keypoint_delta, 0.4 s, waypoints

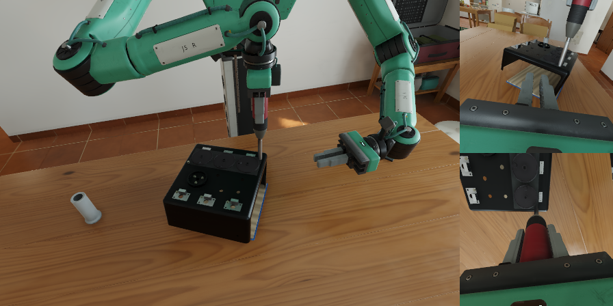R 44 339 509, 1 100 0, 10 0 100, 36. L 194 462 461, -98 8 -16, -16 0 99, 11. Camera 624, -5 67 74, 100 8 0

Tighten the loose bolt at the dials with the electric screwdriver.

R500505500504499536497500465 L500500500
